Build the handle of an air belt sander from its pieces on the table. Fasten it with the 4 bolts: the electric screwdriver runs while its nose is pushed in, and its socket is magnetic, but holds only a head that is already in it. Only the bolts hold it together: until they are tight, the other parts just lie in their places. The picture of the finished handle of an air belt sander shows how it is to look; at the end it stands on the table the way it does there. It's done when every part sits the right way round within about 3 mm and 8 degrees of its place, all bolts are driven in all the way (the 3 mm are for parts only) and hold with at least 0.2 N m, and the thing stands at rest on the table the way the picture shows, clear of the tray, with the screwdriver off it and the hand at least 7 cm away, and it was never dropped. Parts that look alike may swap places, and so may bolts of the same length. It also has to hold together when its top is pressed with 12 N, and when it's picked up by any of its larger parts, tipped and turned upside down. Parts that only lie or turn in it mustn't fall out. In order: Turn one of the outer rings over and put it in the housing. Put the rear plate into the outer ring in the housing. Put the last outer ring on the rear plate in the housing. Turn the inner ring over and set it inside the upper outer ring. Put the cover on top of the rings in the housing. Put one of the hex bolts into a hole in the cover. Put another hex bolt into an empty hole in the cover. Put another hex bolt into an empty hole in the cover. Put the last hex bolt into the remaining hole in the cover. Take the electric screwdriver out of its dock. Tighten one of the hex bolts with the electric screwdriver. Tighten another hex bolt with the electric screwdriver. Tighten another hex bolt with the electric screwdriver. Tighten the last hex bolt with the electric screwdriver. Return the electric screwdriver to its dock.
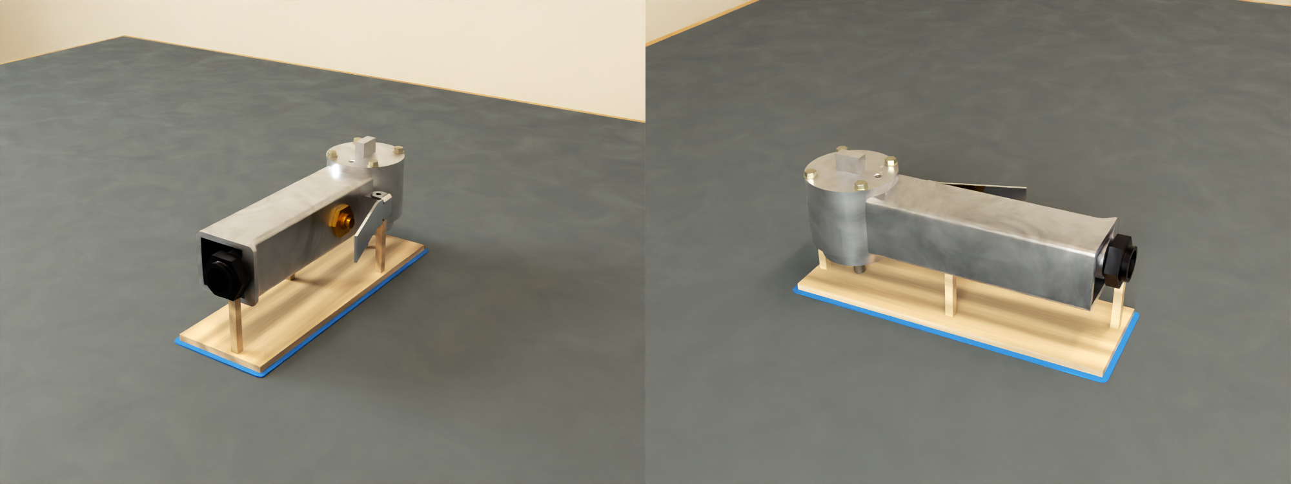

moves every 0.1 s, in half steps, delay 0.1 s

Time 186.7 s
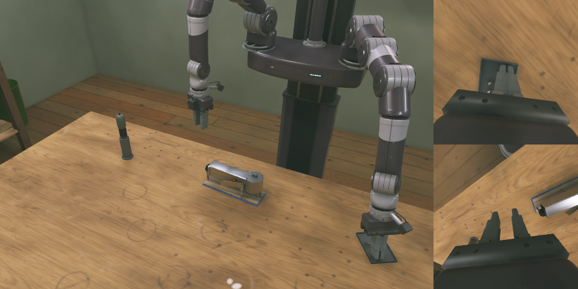C534 R482674537500600500568500427028e491548545 L617713415502595470400500493004e617597465

hold
L500498504500500500500
hold
hold
L500498502500500500507
hold
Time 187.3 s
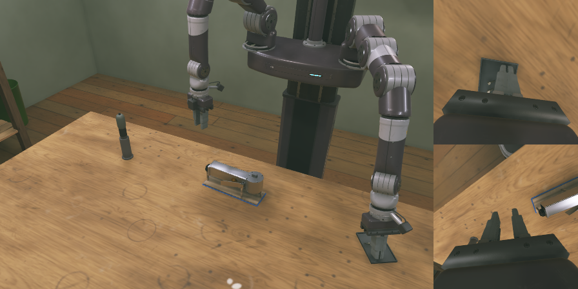C534 R482674537500600500568500427028e491548545 L617713415502595470400500493003e617597465

hold
L500498502500500500507
hold
hold
hold
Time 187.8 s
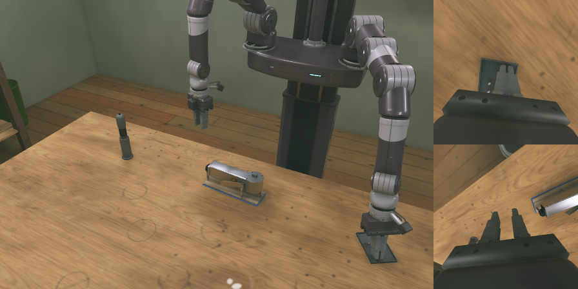C534 R482674537500600500568500427028e491548545 L617713415502595470400500493003e617597465

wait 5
R502498500500500500486
R508498494 L502492504
R517496485 L502486504
R530494468500498500500 L500476504
R544492454500496500500 L498466504500498500500
R555486437 L491462513500492504500
